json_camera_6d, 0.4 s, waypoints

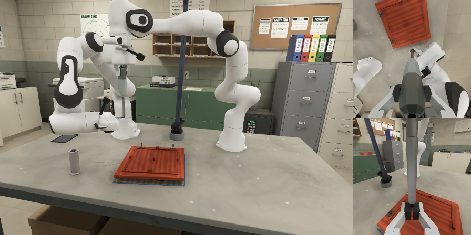R -250 8 939, 88 -9 46, 47 23 -85, 3. L -239 -197 890, -3 97 26, -29 24 -93, 34. Camera 494, 3 -97 -25
{"right": {"position": [-0.250, 0.008, 0.939], "rotation": [0.028, -0.968, -0.248, 0.467, 0.232, -0.853], "gripper": 0.003}, "left": {"position": [-0.239, -0.197, 0.890], "rotation": [0.958, 0.098, -0.270, -0.285, 0.238, -0.928], "gripper": 0.034}}

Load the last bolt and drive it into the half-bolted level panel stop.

{"right": {"position": [-0.250, 0.008, 0.939], "rotation": [0.026, -0.968, -0.249, 0.467, 0.232, -0.853], "gripper": 0.005}, "left": {"position": [-0.240, -0.196, 0.888], "rotation": [0.920, -0.077, 0.385, 0.392, 0.246, -0.886], "gripper": 0.000}}
